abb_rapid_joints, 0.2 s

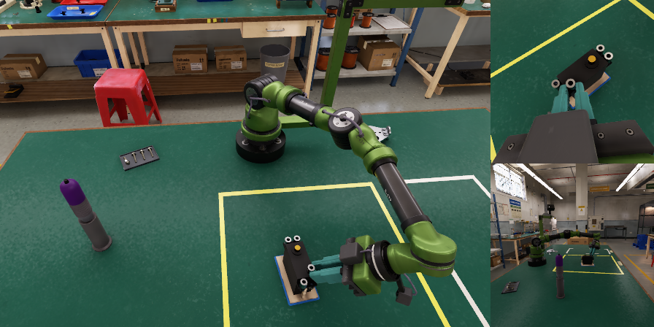R joints -35 79 -63 37 -26 130 66, 512 52 91, -28 -65 -71, -92 40 0, 13. Camera 801 -128 683, -73 7 -68, 9 100 0
MoveAbsJ [-35.0,78.6,-63.3,36.8,-26.0,130.1,66.2], vmax, fine, tool0;
g_MoveTo 13.5;

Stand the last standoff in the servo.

MoveAbsJ [-35.0,78.6,-63.2,37.1,-25.8,130.0,66.2], vmax, fine, tool0;
g_MoveTo 28.5;
